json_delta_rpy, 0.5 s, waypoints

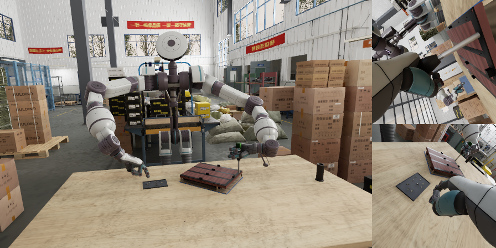R 667 -288 99, 0 0 -100, -26 96 0, 0, tips 44 95 117, 40 137 150, 8 50 80. L 616 268 188, 39 -92 -3, 92 39 -6, 0, tips 47 -76 128, 30 -49 82, 8 -49 81. Base. Camera 1887 -155 630, -97 13 -19, 14 99 -3

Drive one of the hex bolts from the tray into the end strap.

{"right": {"position": {"x": -0.1, "y": 1.3, "z": -0.2}, "rotation": {"roll": -0.5, "pitch": 0.2, "yaw": 0.0}, "thumb": {"thumb_x": 0.1, "thumb_y": 0.1, "thumb_z": -0.4}, "index": {"index_x": -0.1, "index_y": 0.0, "index_z": 0.0}, "middle": {"middle_x": 0.1, "middle_y": 0.2, "middle_z": 0.0}}, "left": {"position": {"x": -2.3, "y": 0.6, "z": -5.7}, "rotation": {"roll": -0.8, "pitch": -0.3, "yaw": -0.2}, "thumb": {"thumb_x": -1.2, "thumb_y": -3.3, "thumb_z": -1.5}, "index": {"index_x": 0.9, "index_y": -9.2, "index_z": -10.8}, "middle": {"middle_x": 0.3, "middle_y": -8.9, "middle_z": -7.9}}, "base": {"forward": -0.2, "left": 0.1, "turn_left": 0.0}}
